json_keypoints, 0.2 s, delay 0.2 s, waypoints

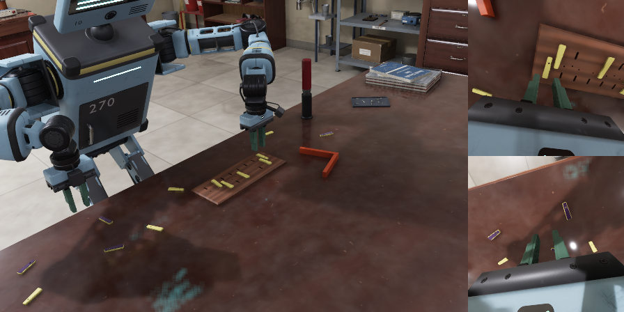R 439 -320 102, 0 0 -100, 0 100 0, 26. L 517 271 56, 0 0 -100, 3 -100 0, 26. Base. Camera 1442 -632 731, -67 57 -48, 68 73 -8
{"right": {"points": [439.3, -319.2, 222.0, 439.0, -342.7, 102.1, 439.0, -296.7, 101.9]}, "left": {"points": [517.4, 271.0, 176.3, 517.7, 247.8, 56.3, 516.2, 293.9, 56.2]}, "base": [0.0, 0.0, 0.000]}

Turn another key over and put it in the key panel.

{"right": {"points": [440.7, -361.6, 222.0, 442.8, -384.9, 102.1, 437.9, -339.3, 101.9]}, "left": {"points": [516.7, 271.8, 175.5, 516.9, 248.2, 55.6, 515.8, 294.3, 55.4]}, "base": [0.0, -0.3, 0.000]}
